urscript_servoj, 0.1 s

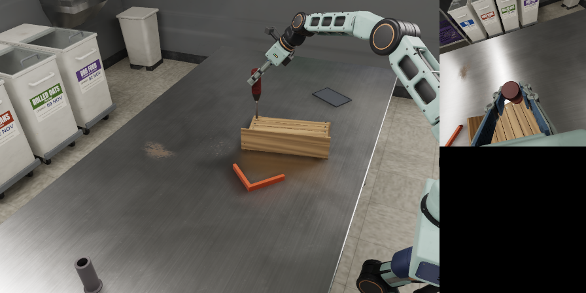R joints 48 59 21 49 11 45 -47, 719 -421 206, 63 2 -78, 1 -100 -2, 36. Torso joints 307. Base. Camera 194 787 859, 41 -69 -59, -88 -46 -6
servoj([0.8401, 1.0244, 0.3640, 0.8469, 0.1952, 0.7910, -0.8266])
rq_move(188)
set_torso([0.307])
set_base([0.000, 0.000, 0.0000])

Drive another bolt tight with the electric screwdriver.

servoj([0.8417, 1.0299, 0.3661, 0.8610, 0.1956, 0.7663, -0.8339])
rq_move(255)
